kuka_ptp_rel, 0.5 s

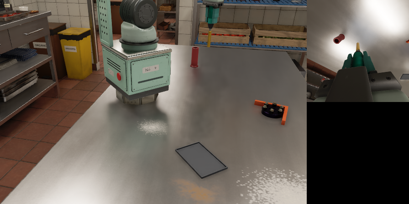R joints -3 27 8 104 -5 50 8, 464 46 1049, 1 0 -100, 10 -100 0, 33. Camera -540 -1012 1318, 47 76 -46, 85 -53 0

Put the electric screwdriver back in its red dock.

PTP_REL {A1 -8.66, A2 5.72, A3 3.97, A4 -9.69, A5 -3.22, A6 4.45, A7 -0.72}
GRIP(0.0)
